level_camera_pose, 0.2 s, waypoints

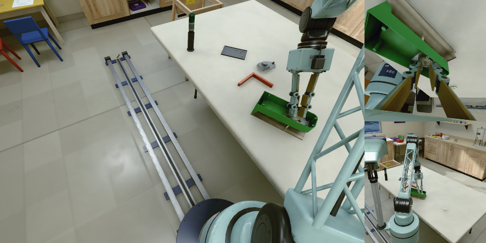R 485 571 425, 0 77 -63, 100 0 1, 25. Base. Head 2 57. Camera 664, 0 84 55, 100 0 0
R621643356500577437600500501025 B500500500 E500500

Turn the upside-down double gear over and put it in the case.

hold
